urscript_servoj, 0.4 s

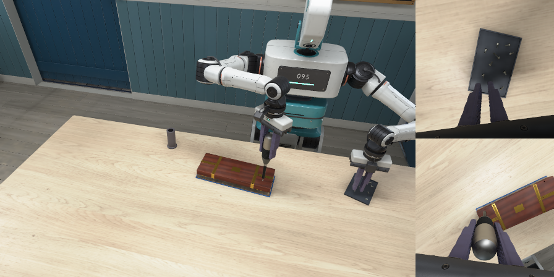R joints 107 25 -90 87 -75 98 103, 479 -102 224, -1 1 -100, -65 -76 0, 37. L joints 51 56 -53 116 -107 103 -131, 399 271 45, 0 1 -100, 6 100 1, 14. Torso joints 289. Base. Camera 1331 -130 938, -76 -17 -62, -22 97 0
servoj([1.8673, 0.4449, -1.5782, 1.5179, -1.3015, 1.7075, 1.7988]) # right
rq_move(181) # right
servoj([0.8981, 0.9744, -0.9211, 2.0320, -1.8678, 1.7916, -2.2928]) # left
rq_move(227) # left
set_torso([0.289])
set_base([0.000, 0.000, 0.0000])

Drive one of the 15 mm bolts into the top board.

servoj([1.8328, 0.4588, -1.5957, 1.5460, -1.3312, 1.6708, 1.8045]) # right
rq_move(255) # right
servoj([0.8975, 0.9753, -0.9209, 2.0333, -1.8679, 1.7910, -2.2922]) # left
set_base([0.000, 0.000, 0.0002])
